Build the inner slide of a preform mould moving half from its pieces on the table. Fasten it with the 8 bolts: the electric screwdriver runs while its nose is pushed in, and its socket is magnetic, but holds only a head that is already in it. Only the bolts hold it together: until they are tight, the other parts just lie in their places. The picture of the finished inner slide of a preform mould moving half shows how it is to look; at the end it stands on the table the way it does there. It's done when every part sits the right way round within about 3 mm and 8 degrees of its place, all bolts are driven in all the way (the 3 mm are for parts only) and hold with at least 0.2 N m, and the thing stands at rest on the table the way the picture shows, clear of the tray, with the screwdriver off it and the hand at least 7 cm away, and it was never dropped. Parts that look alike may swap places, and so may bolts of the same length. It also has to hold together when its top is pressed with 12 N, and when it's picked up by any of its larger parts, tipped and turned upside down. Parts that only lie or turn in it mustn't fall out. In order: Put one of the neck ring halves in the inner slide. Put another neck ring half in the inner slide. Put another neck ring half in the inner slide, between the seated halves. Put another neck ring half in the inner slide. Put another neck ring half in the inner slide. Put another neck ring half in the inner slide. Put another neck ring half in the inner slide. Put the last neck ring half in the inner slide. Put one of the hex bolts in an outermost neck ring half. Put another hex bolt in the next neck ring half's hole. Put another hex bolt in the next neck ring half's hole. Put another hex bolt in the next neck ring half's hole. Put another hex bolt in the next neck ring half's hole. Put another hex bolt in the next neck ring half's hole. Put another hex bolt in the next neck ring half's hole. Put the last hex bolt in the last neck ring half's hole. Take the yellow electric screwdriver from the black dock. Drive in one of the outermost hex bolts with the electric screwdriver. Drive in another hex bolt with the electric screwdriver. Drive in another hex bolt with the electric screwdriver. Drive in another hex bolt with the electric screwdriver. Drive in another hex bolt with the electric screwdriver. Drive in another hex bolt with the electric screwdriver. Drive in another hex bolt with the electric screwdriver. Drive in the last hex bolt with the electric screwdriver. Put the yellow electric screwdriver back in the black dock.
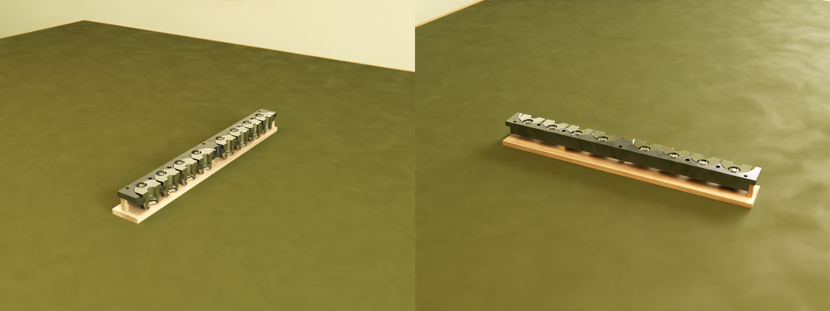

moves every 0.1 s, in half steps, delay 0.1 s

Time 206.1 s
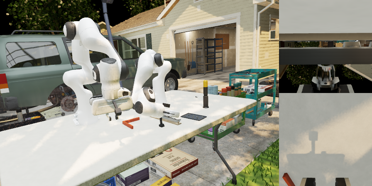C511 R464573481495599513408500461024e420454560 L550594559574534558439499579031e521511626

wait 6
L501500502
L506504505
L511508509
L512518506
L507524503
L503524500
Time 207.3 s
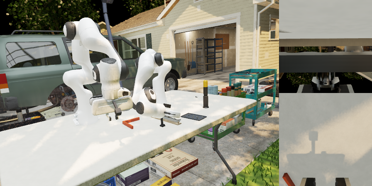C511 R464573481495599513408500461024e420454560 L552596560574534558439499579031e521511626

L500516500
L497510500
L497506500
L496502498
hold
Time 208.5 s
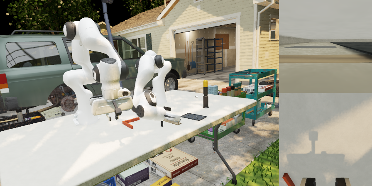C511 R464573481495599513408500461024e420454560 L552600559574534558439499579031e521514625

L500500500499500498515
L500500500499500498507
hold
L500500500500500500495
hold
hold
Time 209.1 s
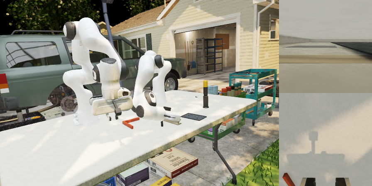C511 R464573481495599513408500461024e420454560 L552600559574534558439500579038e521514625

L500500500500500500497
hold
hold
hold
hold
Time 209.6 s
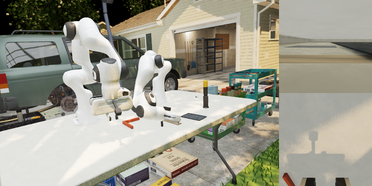C511 R464573481495599513408500461024e420454560 L552600559574534558439500579038e521514625

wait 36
L500498500
L500484500
L501468502500500500507
L503450508500496503500
L508438519498490504500
L518430536490478507500
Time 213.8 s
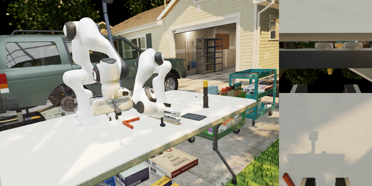C511 R464573481495599513408500461024e420454560 L552592561573535559437499578045e521509626

L525432556485464510500
L532438570482454513500e540400536
L534444576479450512500
L537450581476448512500
L540456584477446509500
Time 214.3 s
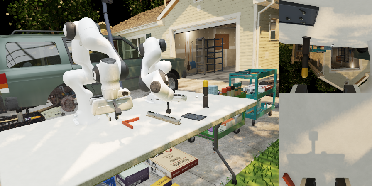C511 R464573481495599513408500461024e420454560 L559576577546550573414503552045e530485634

L540462589477446509500
L543468592477448506500
L546472593478450503500
L546478593478450501500
L546482593478452501500
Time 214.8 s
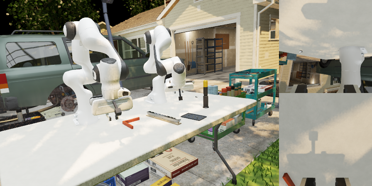C511 R464573481495599513408500461024e420454560 L570568601509567574400505507045e542462652

L544486594479452498500
L544488594480454497500
L547490594482454495500
L548494593484456494500
L548498593483456493500
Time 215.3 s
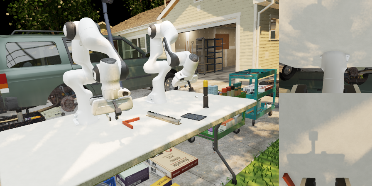C511 R464573481495599513408500461024e420454560 L582565625482579559407506464045e551449677

L547500594484456492500
L548502596486456490500
L548506596486456490500
L549508595488456489500e497502597
L548512593489456488500
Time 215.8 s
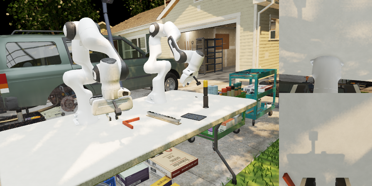C511 R464573481495599513408500461024e420454560 L595565650469588537430505429045e554446704

L548514593489454488500
L548514593491454487500
L548514593491454487500
L550516592492454486500
L551516594494454485500
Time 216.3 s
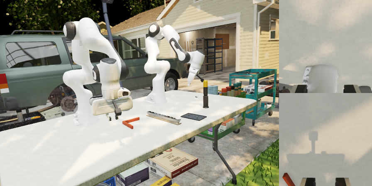C511 R464573481495599513408500461024e420454560 L608569675467593514467503406045e549448723

L551516594497454485500e479506522
L552514595497456485500
L552514595498460487500
L553512597499466488500
L552510595500472490500
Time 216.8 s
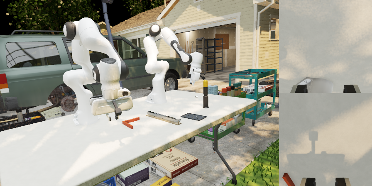C511 R464573481495599513408500461024e420454560 L621573699476597499506500400045e544449727

L547506592501478492500
L541502576501486494500
L535498561502492496500
L527496545503496498500
L519496533
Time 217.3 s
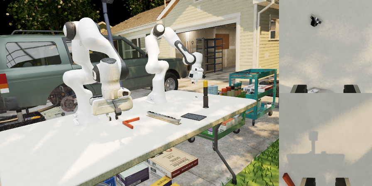C511 R464573481495599512408500461024e420454560 L631574719481598495522499402045e549448723

L510498518
hold
hold
hold
hold
hold
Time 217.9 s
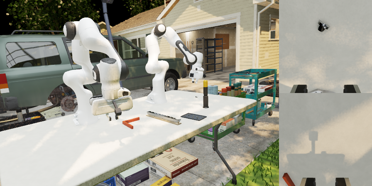C511 R464573481495599513408500461024e420454560 L633574722482598496522500402045e551448722

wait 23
L500502500500500500497
L503508500498506501500
L506514501498516501507e524500488
L508516501496532501500
L508516501494544502500
L507516503494552502500
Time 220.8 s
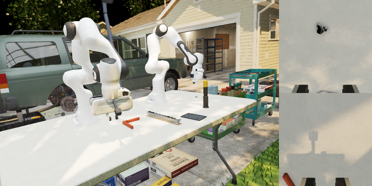C511 R464573481495599512408500461024e420454560 L634576723480598496509498400042e555447719

L506514501493556500500
L506512501491556501500
L506510501492556503500
L506510501492556503500
L506510501491556504500
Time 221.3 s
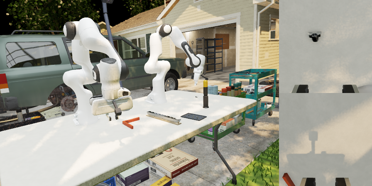C511 R464573481495599512408500461024e420454560 L635580723477597500460490409042e563447708

L506512501491556504500
L506512501488556504500
L504512502488556504500
L504510502489556505500
L506510501489556505500
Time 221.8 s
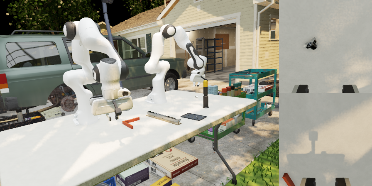C511 R464573481495599512408500461024e420454560 L636583723474597502420480443042e569449696

L507510500488556504500
L506510501488556504500
L507510503486554505500
L507510503487554506500
L506510501487554506500
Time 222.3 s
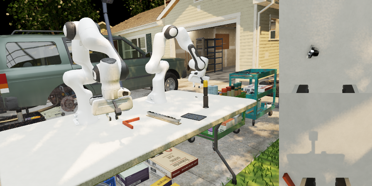C511 R464573481495599513408500461024e420454560 L638585723472596505404473493042e574451693

L504510499486556505500
L504510502485556506500
L504512502485554506500
L506512501485554506500
L504510499485554506500e514508492
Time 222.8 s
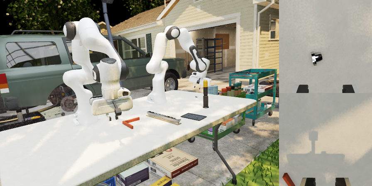C511 R464573481495599513408500461024e420454560 L639588724470595508416470544042e578453693

L504510499485554506500
L503510500485554506500
L504510502485554506500
L506510501483554507500
L503512500484554509500
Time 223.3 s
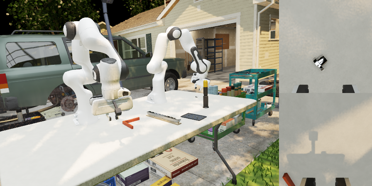C511 R464573481495599513408500461024e420454560 L640591724469595510451476584042e581455692

L503512500483554507500
L503512500483554507500
L504512502483552507500
L504514499485552506500
L503516500483546504500
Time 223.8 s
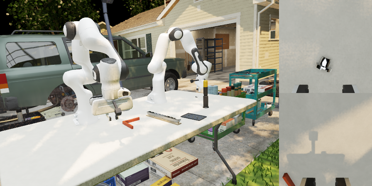C511 R464573481495599513408500461024e420454560 L641594724468594511500488599042e584457693

L503518500486538505500
L501520502491528504500
L502520499494518502500e515508507
L500520500497508500500
L500518500e513508508
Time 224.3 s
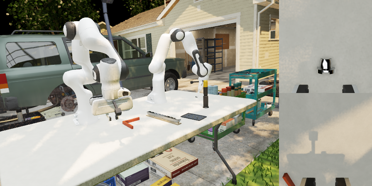C511 R464573481495599513408500461024e420454560 L642599724468594511532500595042e588459695

L500512500
hold
hold
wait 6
L500502500
L500508500
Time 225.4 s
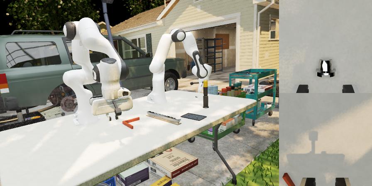C511 R464573481495599513408500461024e420454560 L642601724468594511533500595042e590460695

L500516500e512508506
L500524500e518512515
L500530500
L500526500e518514515
L500518500
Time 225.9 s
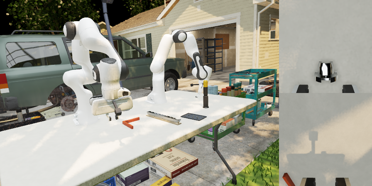C511 R464573481495599513408500461024e420454560 L642606724468594511533500595042e594463697

L501508502e506504515
L502506499
hold
hold
hold
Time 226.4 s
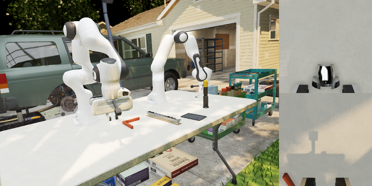C511 R464573481495599513408500461024e420454560 L642609724468594511533500594042e596464699

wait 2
L500500500500500500495
hold
L500500500500500500495
L500500500500500500495
hold
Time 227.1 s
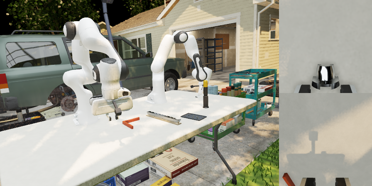C511 R464573481495599513408500461024e420454560 L642609724468594511533500595032e596464700

L500500500500500500495
hold
L500500500500500500495
L500500500500500500504
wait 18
L500494500
L500480500e484486516
L498462497
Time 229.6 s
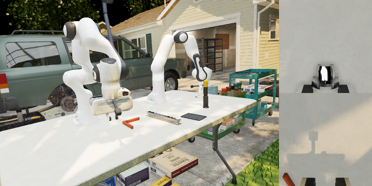C511 R464573481495599513408500461024e420454560 L642609724468594511533500595031e595464700

L494446492502498496500
L484436474508496490500
L475434454513494481500
L467440435519494475500
L463450430519494472500
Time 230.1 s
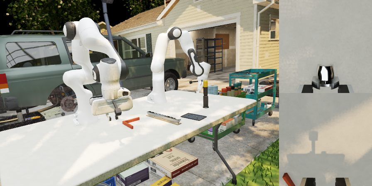C511 R464573481495599513408501461024e420454560 L639595719476596516530492595031e580454701

L466458431519494472500
L466464431517492471500
L465466426515492470500
L464468420514492471500
L460468416514492471500
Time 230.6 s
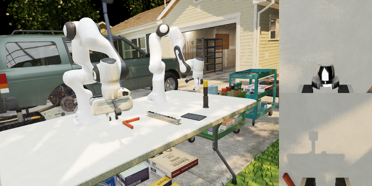C511 R464573481495599513408500461024e420454560 L630584700500595532517469593031e558446703

L456470413514492471500
L456472409511492470500
L454474407509492471500
L454476407509492471500
L454478407509494474500
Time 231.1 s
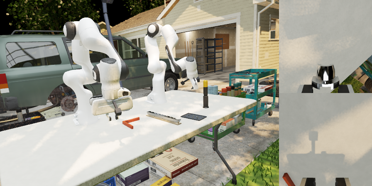C511 R464573481495599513408500461024e420454560 L619576677523587543499456590031e544445703

L454482407507494475500
L452484407506494477500
L453488406504494475500
L454490403504494475500
L454492403504494475500
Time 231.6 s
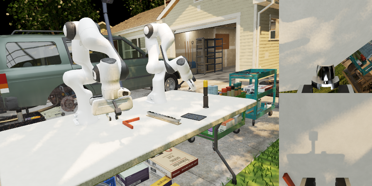C511 R464573481495599512408500461024e420454560 L607571653540576551482452586031e543445697

L454492403504496478500
L453496406504496478500
L453498406503496476500
L452500404500496476500
L452502404500496476500
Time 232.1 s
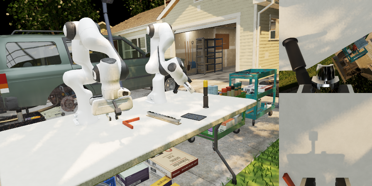C511 R464573481495599512408500461024e420454560 L594569628553564555467456583031e550448680

L452504407501496477500
L452506407501496477500
L452506407498496477500
L453510406498498477500
L455512405498498477500
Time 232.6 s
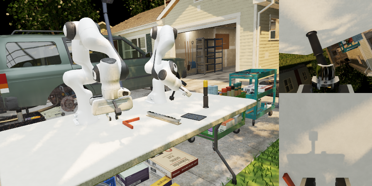C511 R464573481495599512408500461024e420454560 L581570603562553558454465582031e556459658

L455516405496496476500
L455520405496496476500
L456524406496498476500
L457530408493498476500
L456534409490498475500
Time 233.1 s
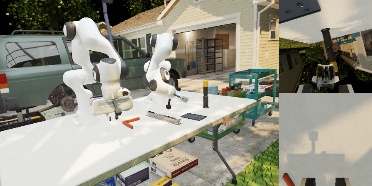C511 R464573481495599512408500461024e420454560 L569574578569541559445478580031e552479637

L457540411489498478500
L459548414489496481500
L468554427491498484500
L476556448495500489500
L487550468495500493500
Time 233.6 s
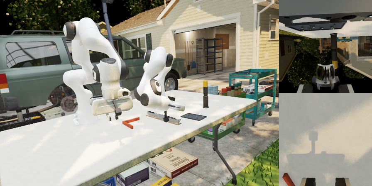C511 R464573481495599512408500461024e420454560 L557585556573534559438496579031e538509623

L496540483
L504524495
L504510499500502500500
hold
hold
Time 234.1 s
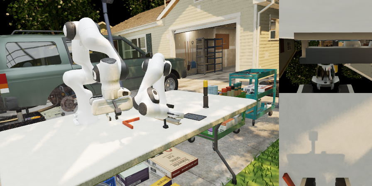C511 R464573481495599512408500461024e420454560 L555594552574533558438499579031e534522622

L502500499
hold
hold
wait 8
L501500502
L506504505
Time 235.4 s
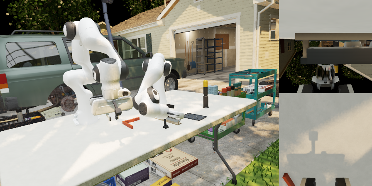C511 R464573481495599513408500461024e420454560 L556594551574533558438499579031e534522622

L511510509
L511520509
L506524505
L501522502
L499516498
